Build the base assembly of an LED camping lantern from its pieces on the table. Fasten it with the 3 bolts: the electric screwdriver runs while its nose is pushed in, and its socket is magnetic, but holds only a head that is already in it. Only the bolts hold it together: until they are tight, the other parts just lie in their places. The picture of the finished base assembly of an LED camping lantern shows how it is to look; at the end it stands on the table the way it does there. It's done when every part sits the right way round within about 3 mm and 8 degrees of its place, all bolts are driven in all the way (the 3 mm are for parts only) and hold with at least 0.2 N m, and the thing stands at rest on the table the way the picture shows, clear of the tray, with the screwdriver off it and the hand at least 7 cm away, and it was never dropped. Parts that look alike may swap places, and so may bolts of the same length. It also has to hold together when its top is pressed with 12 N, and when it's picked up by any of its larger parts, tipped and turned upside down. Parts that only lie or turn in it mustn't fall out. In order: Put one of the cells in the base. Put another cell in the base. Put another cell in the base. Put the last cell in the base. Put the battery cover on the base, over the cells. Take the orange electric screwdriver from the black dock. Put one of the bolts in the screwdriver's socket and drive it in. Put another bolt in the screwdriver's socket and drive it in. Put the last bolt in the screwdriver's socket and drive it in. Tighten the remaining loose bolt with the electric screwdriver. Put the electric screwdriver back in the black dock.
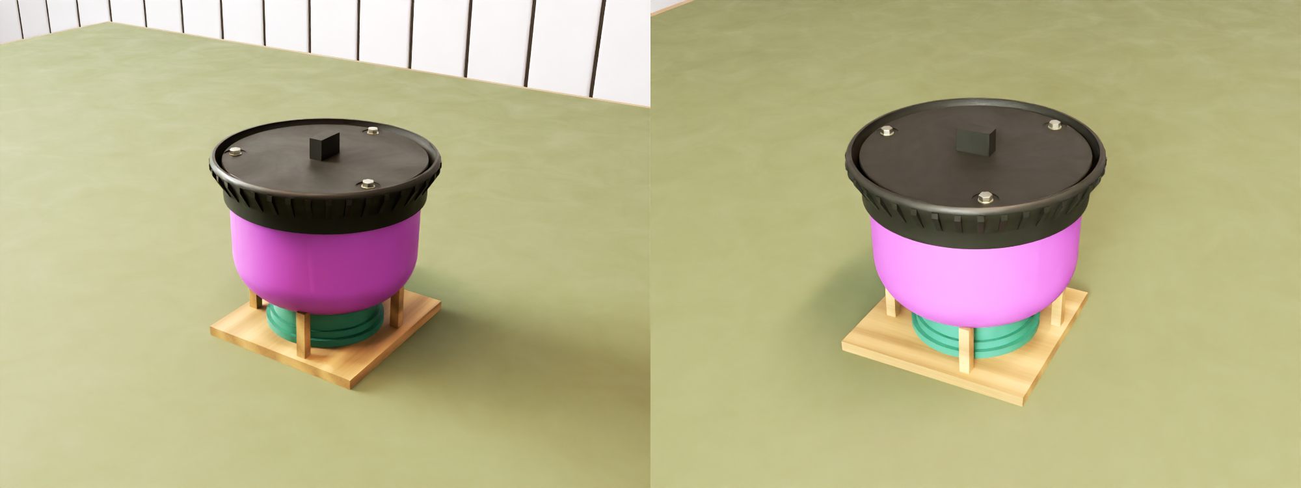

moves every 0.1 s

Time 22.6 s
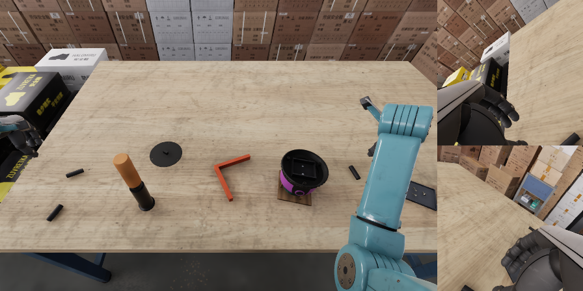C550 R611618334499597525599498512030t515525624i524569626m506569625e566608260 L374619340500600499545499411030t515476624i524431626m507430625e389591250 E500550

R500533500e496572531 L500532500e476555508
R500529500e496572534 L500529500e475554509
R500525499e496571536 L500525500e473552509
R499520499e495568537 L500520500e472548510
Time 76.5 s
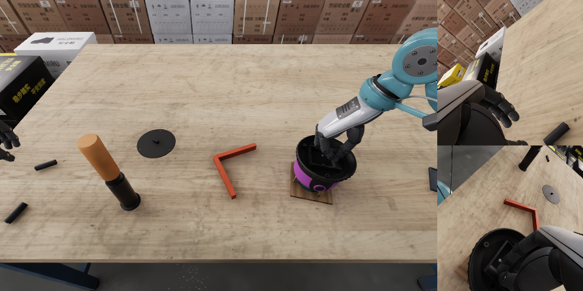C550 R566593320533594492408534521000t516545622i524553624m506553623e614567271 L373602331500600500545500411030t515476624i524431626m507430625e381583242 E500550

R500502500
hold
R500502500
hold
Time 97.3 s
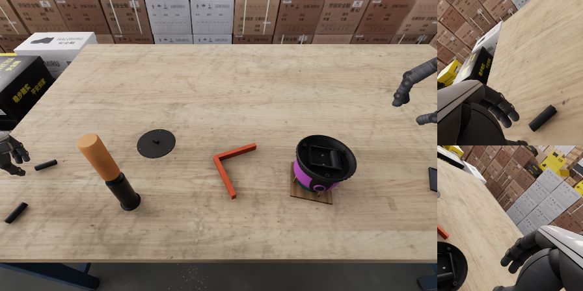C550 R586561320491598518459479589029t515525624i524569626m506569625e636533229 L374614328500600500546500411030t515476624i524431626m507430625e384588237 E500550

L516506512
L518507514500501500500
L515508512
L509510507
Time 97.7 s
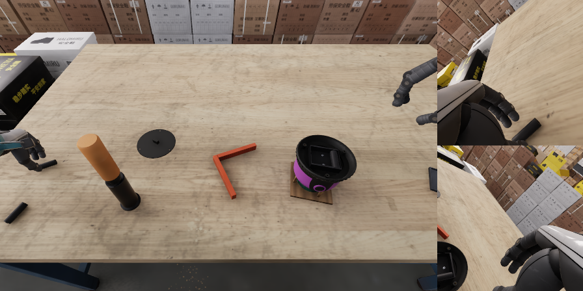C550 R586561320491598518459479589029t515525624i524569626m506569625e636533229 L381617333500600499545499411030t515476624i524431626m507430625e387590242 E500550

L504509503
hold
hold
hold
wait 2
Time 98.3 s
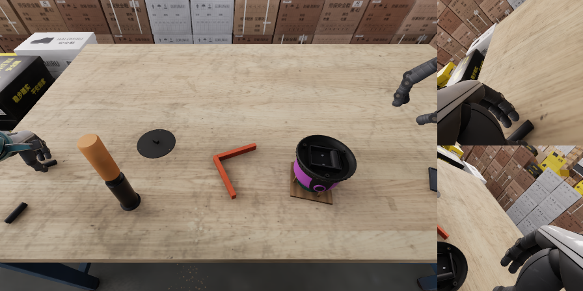C550 R586561320491598518459479589029t515525624i524569626m506569625e636533229 L382619334500600499545500411030t515476624i524431626m507430625e388591242 E500550

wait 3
L499501500
L499503500500499500500
L499504500
L500505500
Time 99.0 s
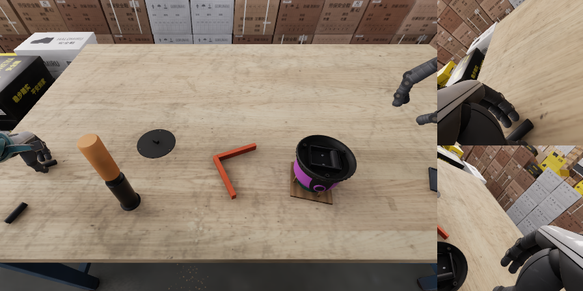C550 R586561320491598518459479589029t515525624i524569626m506569625e636533229 L381620334500600500546500411030t515476624i524431626m507430625e388591242 E500550

L500505500
L500500500
Li500499500
hold
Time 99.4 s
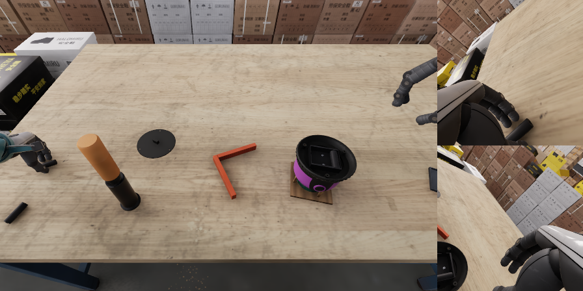C550 R586561320491598518459479589029t515525624i524569626m506569625e636533229 L381620334500600500546500411030t515476624i524431626m507430625e388591242 E500550

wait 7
Lt500495500i500505500m500504500
Lm500505500
Lt500495500i500506500m500505500
Lt500496500i500506500m500505500
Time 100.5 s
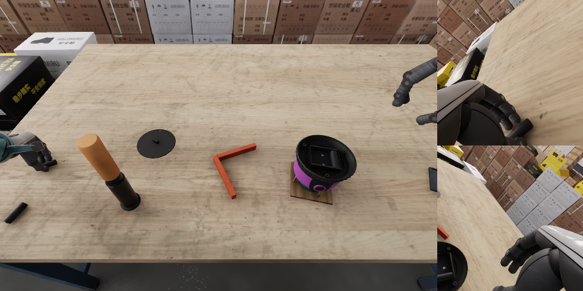C550 R586561320491598518459479589029t515525624i524569626m506569625e636533229 L381620334500600500546500411020t515471624i524436626m507436625e388591242 E500550

Lt500496500i500506500m500505500
Lt500496500i500506500m500505500
Lt500496500i500506500m500505500
Lt499500500i500502500m500505500
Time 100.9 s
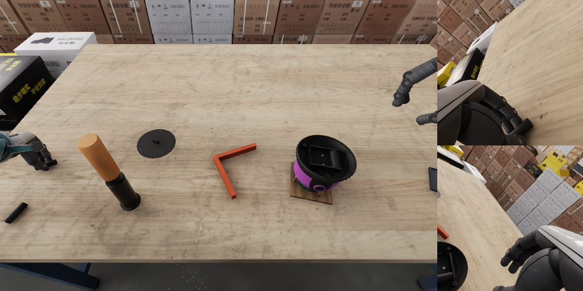C550 R586561320491598518459479589029t515525624i524569626m506569625e636533229 L381620334500600500546500411011t515468625i524442626m507441626e388591242 E500550

Lt500499500i500503499m500501500
Lt500494498i499504498m500501499
Lt501488497i499506498m499503498
Lt501484495i499507498m499505497
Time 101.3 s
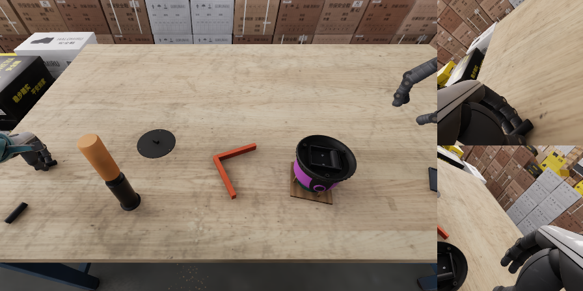C550 R586561320491598518459479589029t515525624i524569626m506569625e636533229 L381620334500600499546500411010t515467624i524443626m506442625e388591242 E500550

hold
Li498508497m500506497
Lt502486496
hold
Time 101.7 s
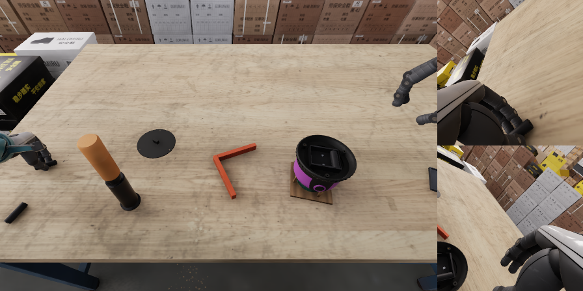C550 R586561320491598518459479589029t515525624i524569626m506569625e636533229 L381620334500600500546500411009t515467624i524443626m506442625e388591242 E500550

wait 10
Lt503486496
hold
hold
hold
hold
hold
hold
hold
hold
Lm499506498
hold
hold
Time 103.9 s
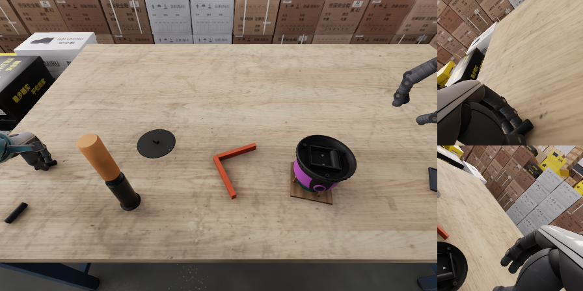C550 R586561320491598518459479589029t515525624i524569626m506569625e636533229 L381620334500600500546500411009t515467625i524443626m506442625e388591242 E500550

hold
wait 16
Lt502486495
hold
hold
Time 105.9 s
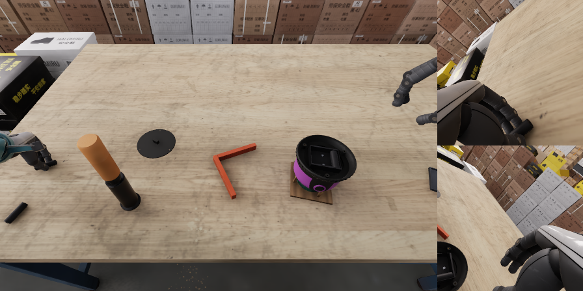C550 R586561320491598518459479589029t515525624i524569626m506569625e636533229 L381620334500600499546500411009t515467624i524443626m506442625e388591242 E500550

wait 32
Lm500506497
hold
hold
Li499507498
hold
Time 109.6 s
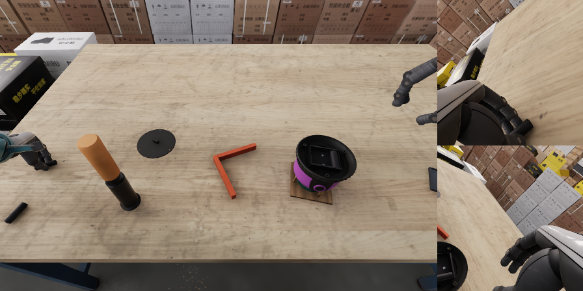C550 R586561320491598518459479589029t515525624i524569626m506569625e636533229 L381620334500600500546500411009t515467624i524443626m506442625e388591242 E500550

hold
hold
hold
hold
hold
Li498508497
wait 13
L500495500
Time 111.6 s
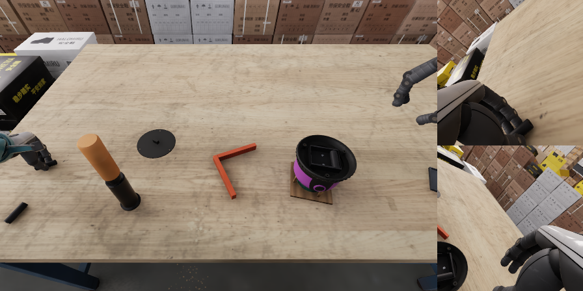C550 R586561320491598518459479589029t515525624i524569626m506569625e636533229 L381620334500600500546500411009t515467624i524443626m506442625e388591242 E500550

L500487500
L500476500
L500468500
L499461501t503486496
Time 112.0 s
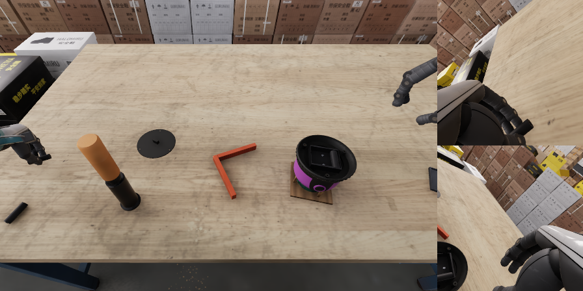C550 R586561320491598518459479589029t515525624i524569626m506569625e636533229 L381612334500600500546500411009t515467624i524443626m506442625e387589244 E500550

L499457501
L499453500m500505498
L500452500t502485495
L500452500
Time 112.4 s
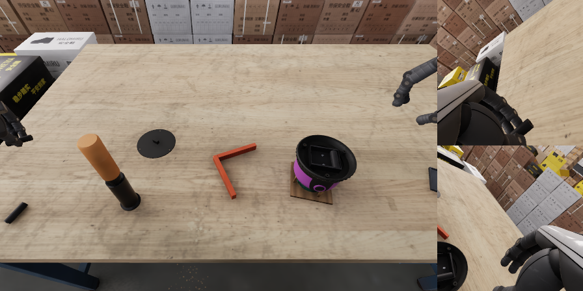C550 R586561320491598518459479589029t515525624i524569626m506569625e636533229 L381592334500600500546500411009t516467624i524443626m506442625e383582250 E500550

L501452500
L501452500t502486496
L500451501e488465515
L500455501e483458508
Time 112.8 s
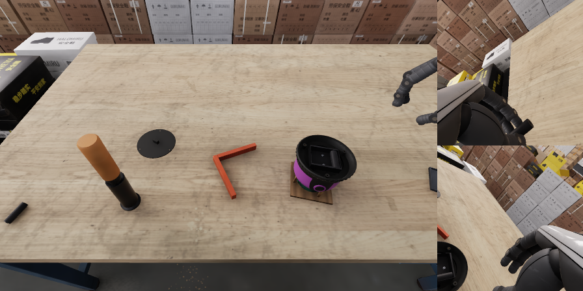C550 R586561320491598518459479589029t515525624i524569626m506569625e636533229 L382575334500600500546500411009t515467624i524443626m506442625e380570258 E500550

L499460500e485461504
L500469500e490470503
L500477500e494477501
L500486499
